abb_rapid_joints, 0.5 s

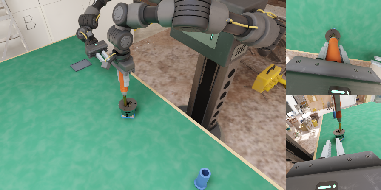R joints 83 66 -109 100 -13 50 -126, 477 -261 180, -2 96 -29, 100 2 1, 17. L joints 115 -10 -115 79 -66 29 0, 520 -46 220, 0 0 -100, 0 -100 0, 33. Torso joints 695. Base. Camera 885 548 827, -44 -56 -71, -78 62 0
T_ROB_R: MoveAbsJ [83.0,66.4,-109.5,100.3,-12.9,50.3,-125.5], vmax, fine, tool0;
T_ROB_R: g_MoveTo 16.6;
T_ROB_L: MoveAbsJ [114.8,-10.2,-114.6,78.9,-65.5,29.3,0.1], vmax, fine, tool0;
T_ROB_L: g_MoveTo 33.0;
Set_torso [695.2];
Set_base [0.0,0.0,0.0];

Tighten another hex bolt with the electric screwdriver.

T_ROB_R: MoveAbsJ [82.9,66.4,-109.4,100.2,-12.8,50.4,-125.4], vmax, fine, tool0;
T_ROB_L: MoveAbsJ [114.2,-10.4,-115.0,78.5,-65.4,29.3,-0.2], vmax, fine, tool0;
T_ROB_L: g_MoveTo 0.2;
